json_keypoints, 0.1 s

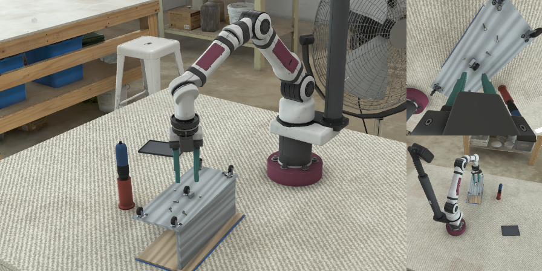R 447 -57 168, -7 -7 -99, 67 -74 1, 35. Camera 1475 824 887, -71 -57 -41, -61 79 -3
{"arm": {"points": [455.6, -48.5, 287.4, 428.6, -37.0, 167.8, 465.8, -77.8, 168.3]}}

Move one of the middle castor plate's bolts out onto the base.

{"arm": {"points": [455.0, -49.1, 281.4, 429.5, -37.5, 161.9, 462.9, -77.6, 162.3]}}
